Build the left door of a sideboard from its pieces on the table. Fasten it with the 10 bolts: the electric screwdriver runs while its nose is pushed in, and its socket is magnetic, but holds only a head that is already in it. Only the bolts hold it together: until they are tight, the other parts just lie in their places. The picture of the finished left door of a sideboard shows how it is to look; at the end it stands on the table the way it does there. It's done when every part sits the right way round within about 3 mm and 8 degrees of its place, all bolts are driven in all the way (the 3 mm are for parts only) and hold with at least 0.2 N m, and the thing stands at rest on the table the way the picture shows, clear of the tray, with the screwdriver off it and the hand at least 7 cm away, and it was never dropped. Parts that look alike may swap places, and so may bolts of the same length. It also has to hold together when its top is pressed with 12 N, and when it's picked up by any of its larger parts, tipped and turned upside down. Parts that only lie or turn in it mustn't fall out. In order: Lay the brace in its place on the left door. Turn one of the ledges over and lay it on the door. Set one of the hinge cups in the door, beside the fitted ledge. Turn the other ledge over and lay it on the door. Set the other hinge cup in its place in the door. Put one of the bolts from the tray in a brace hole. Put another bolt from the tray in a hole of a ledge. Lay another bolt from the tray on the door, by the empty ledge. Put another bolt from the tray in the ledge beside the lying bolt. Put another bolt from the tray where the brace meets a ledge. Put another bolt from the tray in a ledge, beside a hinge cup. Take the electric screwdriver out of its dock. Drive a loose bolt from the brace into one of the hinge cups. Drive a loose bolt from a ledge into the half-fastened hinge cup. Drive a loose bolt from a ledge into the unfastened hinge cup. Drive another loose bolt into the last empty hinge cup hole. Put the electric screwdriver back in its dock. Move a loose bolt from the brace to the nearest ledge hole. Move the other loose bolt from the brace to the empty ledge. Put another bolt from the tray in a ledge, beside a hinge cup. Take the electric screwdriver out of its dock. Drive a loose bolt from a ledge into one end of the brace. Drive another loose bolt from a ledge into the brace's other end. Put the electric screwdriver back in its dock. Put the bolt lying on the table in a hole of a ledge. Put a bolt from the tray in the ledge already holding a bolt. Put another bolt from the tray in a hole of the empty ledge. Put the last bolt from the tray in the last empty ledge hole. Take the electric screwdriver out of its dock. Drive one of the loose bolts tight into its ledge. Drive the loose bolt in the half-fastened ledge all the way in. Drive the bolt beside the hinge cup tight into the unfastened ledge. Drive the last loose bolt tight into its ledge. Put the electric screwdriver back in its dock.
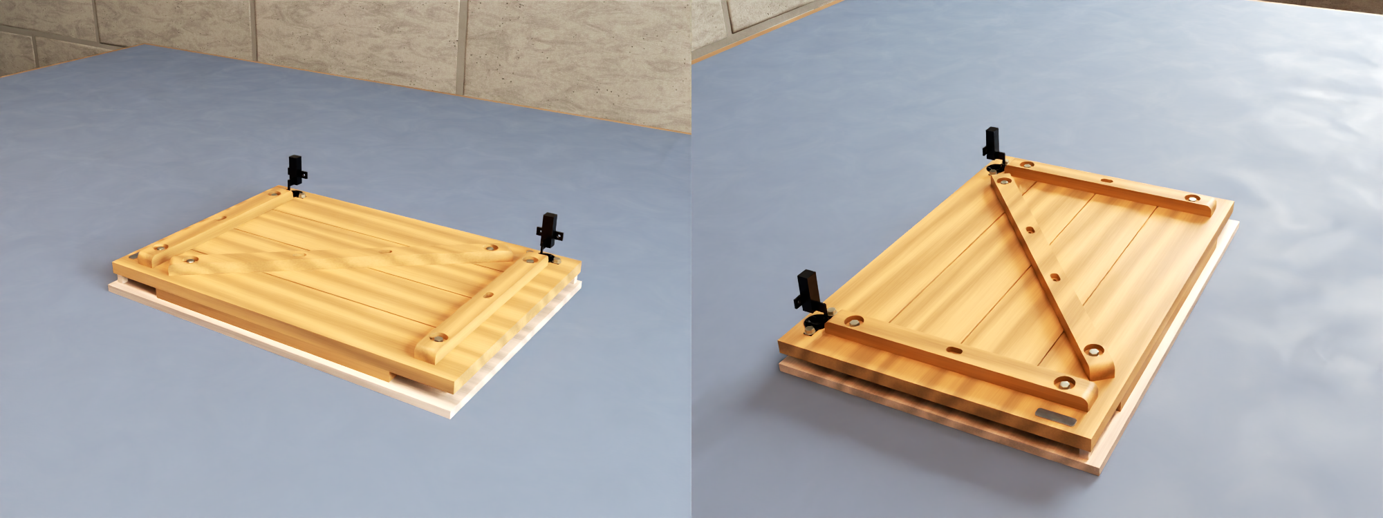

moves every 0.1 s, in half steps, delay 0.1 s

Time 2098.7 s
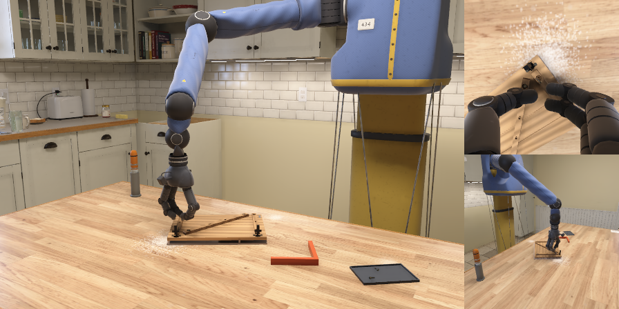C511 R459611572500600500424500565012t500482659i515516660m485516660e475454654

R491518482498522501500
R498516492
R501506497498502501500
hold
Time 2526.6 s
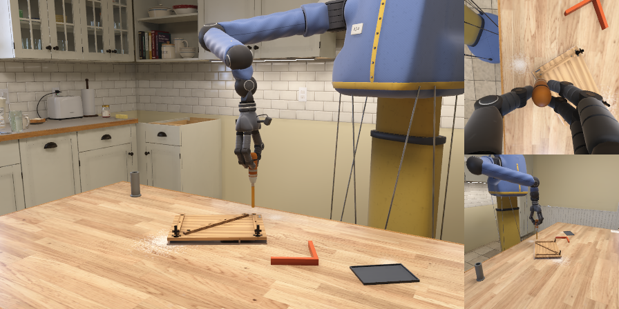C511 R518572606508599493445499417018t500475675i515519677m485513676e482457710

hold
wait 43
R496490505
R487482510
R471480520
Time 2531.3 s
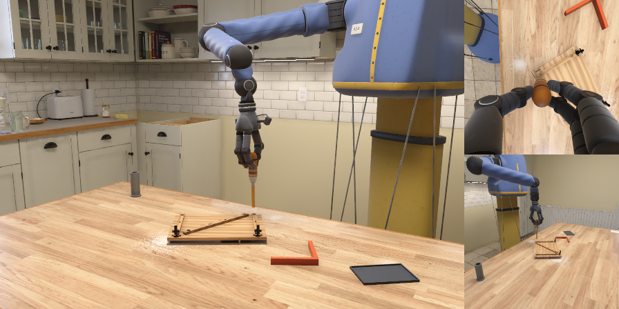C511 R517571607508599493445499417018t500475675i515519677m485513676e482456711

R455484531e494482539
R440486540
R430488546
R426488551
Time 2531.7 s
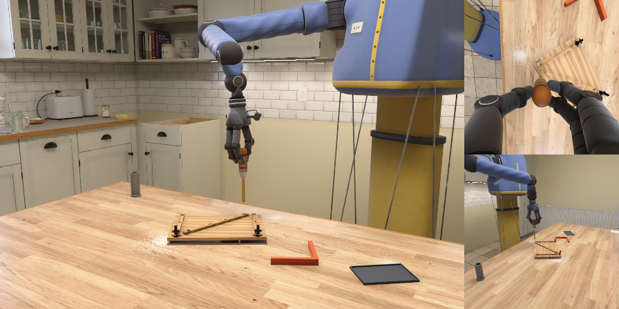C511 R507568613508599493445499417018t500475675i515519677m485513676e481452719

R423480551500500503500e495480557
R422482553
R422486553
R421488555e500484551
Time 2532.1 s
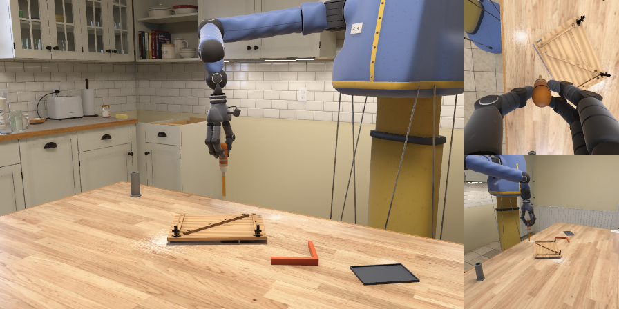C511 R490566625507600493445498417018t500475675i515519677m485513676e480449733

R420486559
R423486561
R426484561e504484547
R429482561
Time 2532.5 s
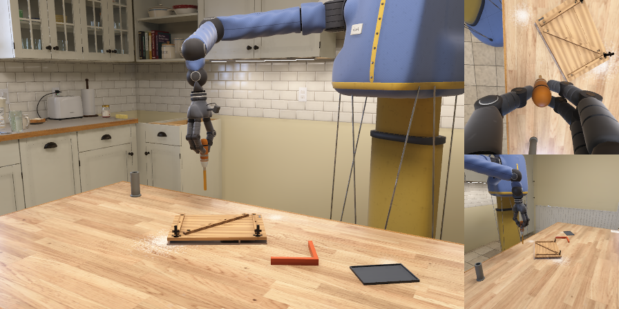C511 R471564638507600493445498417018t500475675i515519677m485513676e480446745

R424478560
R424478557
R419480553e503484522
R420482552
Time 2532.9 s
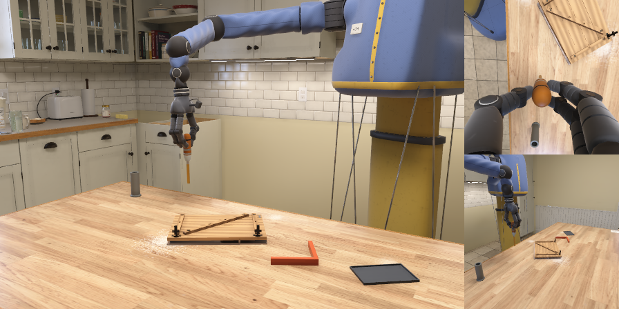C511 R454561651507600493445498417018t500475675i515519677m485513676e482442754

R422484553
R425484553
R425486555e502490504
R424484557
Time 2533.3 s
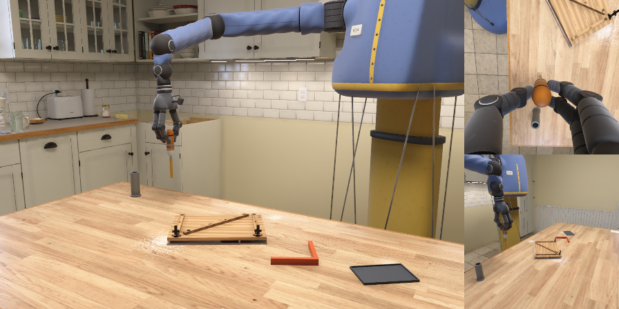C511 R436558663507599493445498417018t500475675i515519677m485513676e482440758

R423484559500500503500
R424488557
R424486554
R425486553e494494472
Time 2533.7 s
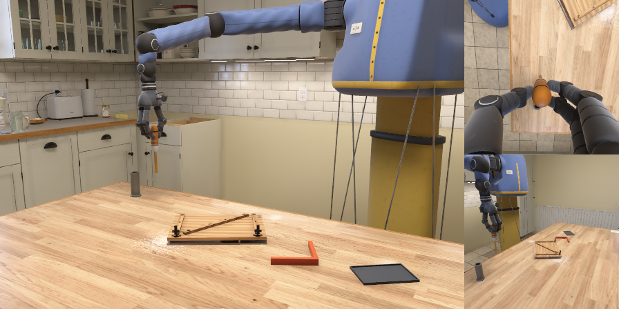C511 R421556675507599493445498417018t500475675i515519677m485513676e482438759

R429484554
R440482547
R450486540
R464490530
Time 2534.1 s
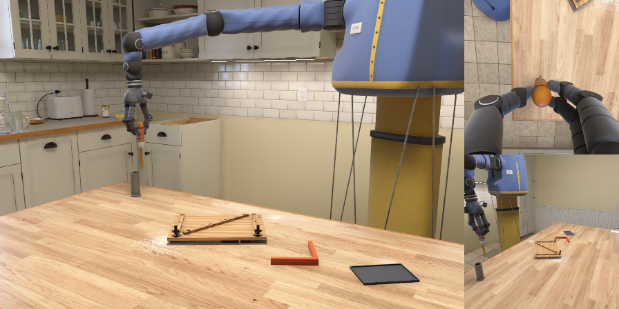C511 R402554688507599493445498417018t500475675i515519677m485513676e481436755

R474492520
R483500512
R492510507
R499510504
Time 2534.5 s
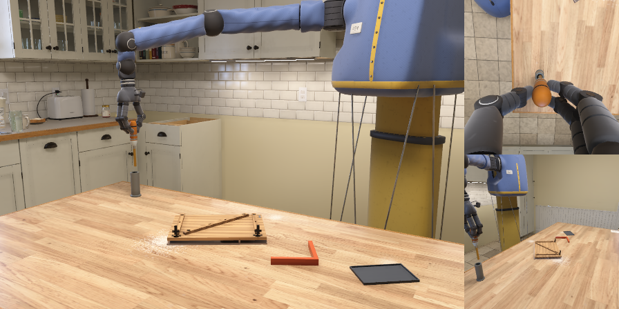C511 R395554693507600493445498417018t500475675i515519677m485513676e481437752

R503502502
Rt500519492
hold
hold
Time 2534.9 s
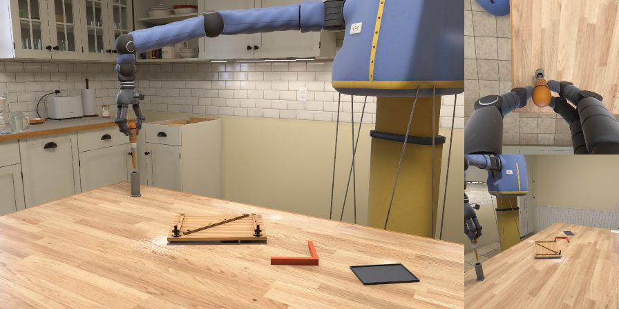C511 R394556694506600493445498417018t500475675i515519677m485513676e481438751

hold
hold
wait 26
R503502500
R503516500
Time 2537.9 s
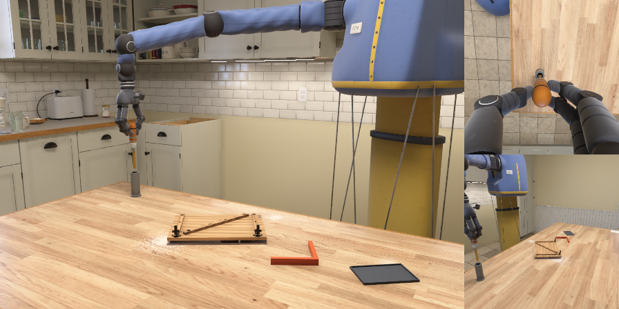C511 R394556693506600493445498417018t500475675i515519677m485513676e481438751

R504532501
R503546502
R503554502e499536469
R504556501500500503500
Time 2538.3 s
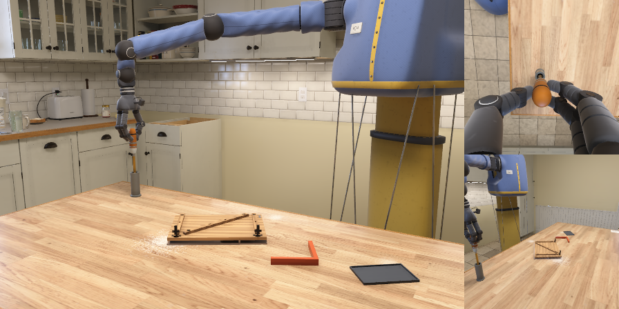C511 R394562694506600493445498417018t500475675i515519677m485513676e481442749

R503550500
R503550502
R507550501
R506538499
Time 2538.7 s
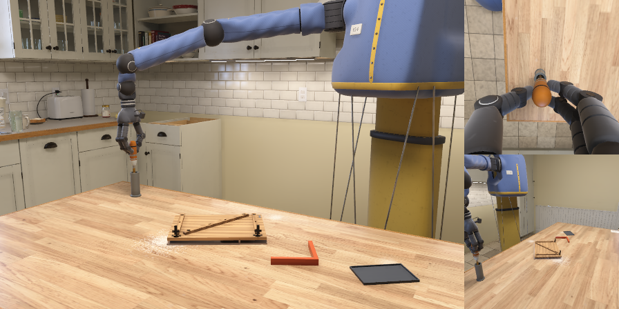C511 R394577694506600493445498417018t500475675i515519677m485513676e481449746

R507524498
hold
R506496499
hold
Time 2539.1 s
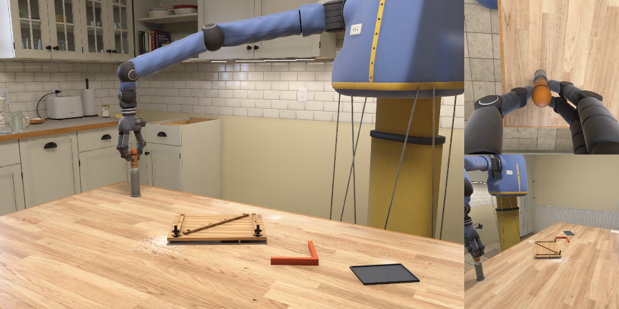C511 R394583694506600493445498417018t500475675i515519677m485513676e481454744

hold
hold
hold
R504496501
R504500501
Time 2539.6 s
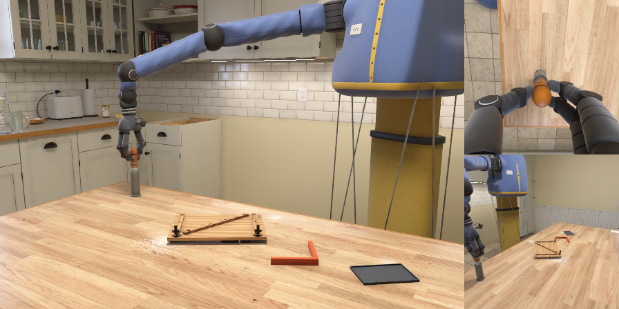C511 R394583694505600493445497417018t500475675i515519677m485513676e481453744

R504504501
R506506499t500519493
R504504501
R503504500
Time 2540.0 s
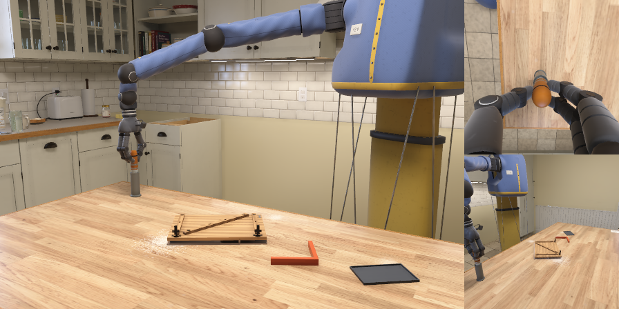C511 R394585694505600493445497417018t500475675i515519676m485513676e481455743

R504494501
hold
hold
Rt500520492
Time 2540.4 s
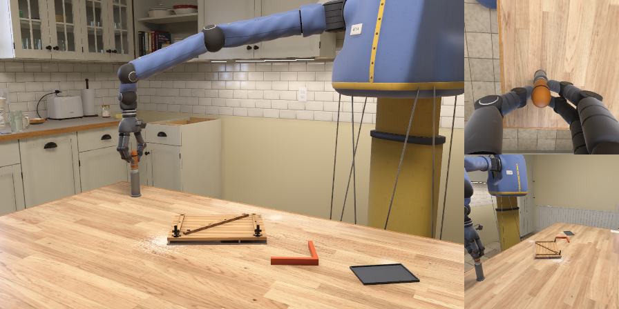C511 R394585694505600493445497417018t500475675i515518676m485512676e481455743

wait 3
Rm500494497
Rt500516494i500481492m500495498
Rt500506498i500492497m500498499
Rt500499500i500501500m500501500
Rt500498500i500502500m500502500
Rt500497500i500503500m500504500
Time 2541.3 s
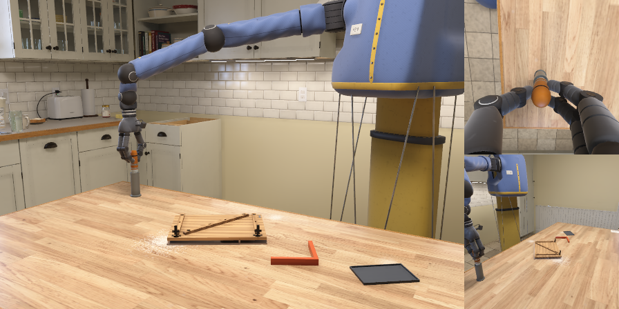C511 R394585694505600493445497417019t500474675i515519676m485513676e481455744

Rt500496500i500503500m500505500
Rt500488500i500514500m500520501
Rt500480501i500522501m500528502
Ri500520501m500525501
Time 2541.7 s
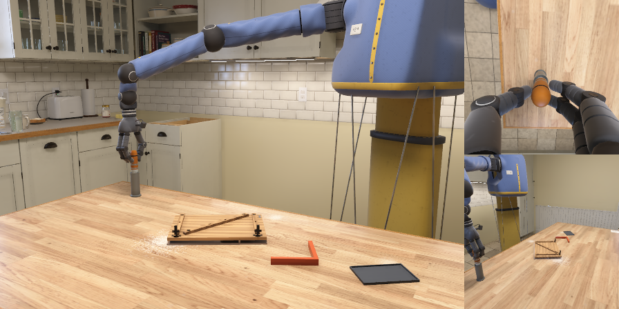C511 R394585694505600493445497417032t500468675i515525677m485520676e481455744

Rt500492501i500513501m500515501
hold
hold
hold
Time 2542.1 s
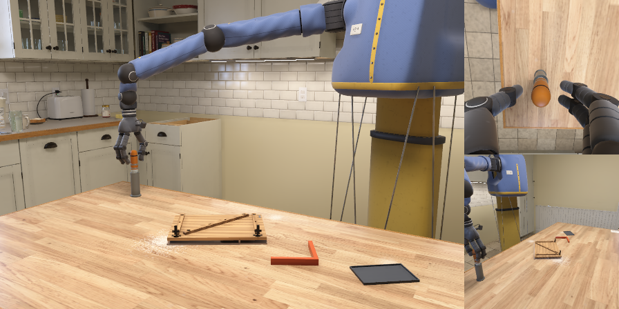C511 R394585694505600493445497417069t500453677i515545678m485545678e481455743

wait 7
R504488501
R506476499
R504456501
R503438502
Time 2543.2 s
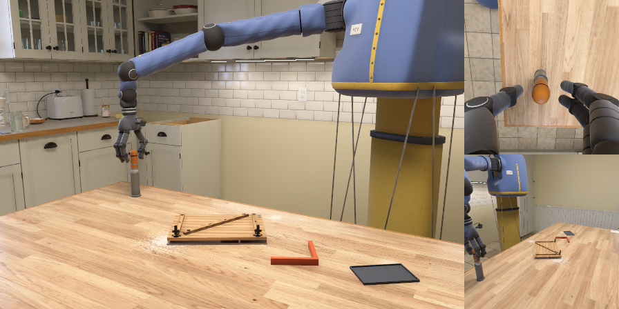C511 R394582694505600493445497417069t500453677i515545678m485545678e481453745

R503428502
R503426500
R502436497
R501452496
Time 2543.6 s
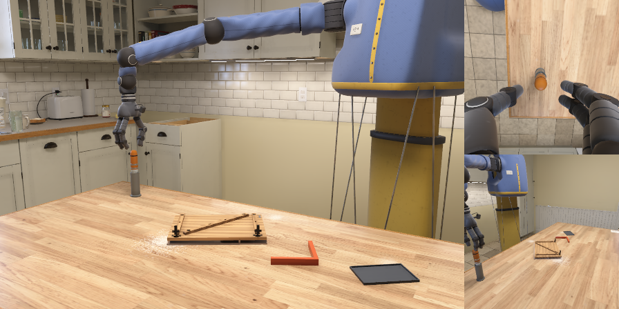C511 R394569695505600493445497417069t500453677i515545678m485545678e481446750

R501472498
R503486500
hold
hold
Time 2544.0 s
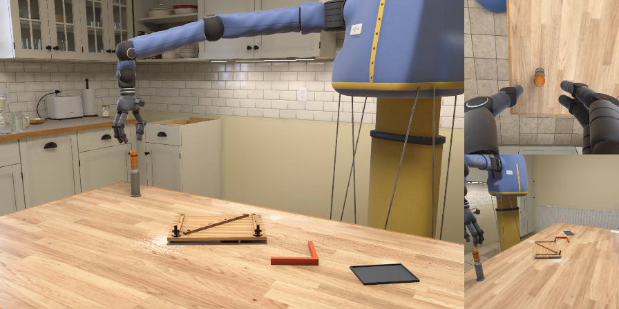C511 R393562694505600493445497417069t500453677i515545678m485545678e481442750

hold
hold
hold
hold
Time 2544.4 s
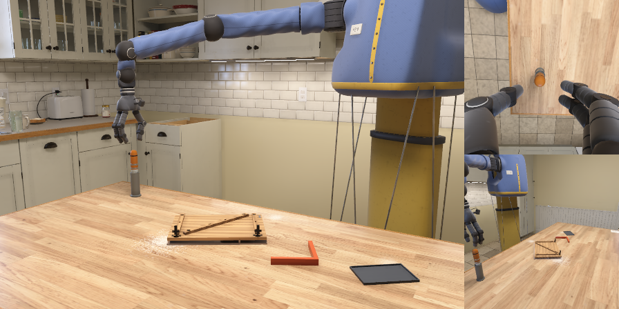C511 R393562694505600493445497417069t500453677i515545678m485545678e481442750

hold
hold
hold
hold
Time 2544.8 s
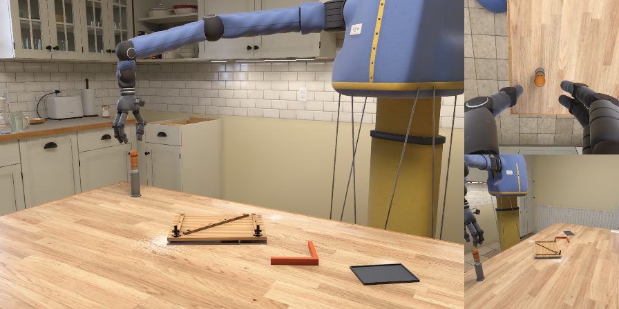C511 R393562694505600493445497417069t500453677i515545678m485545678e481442750

done
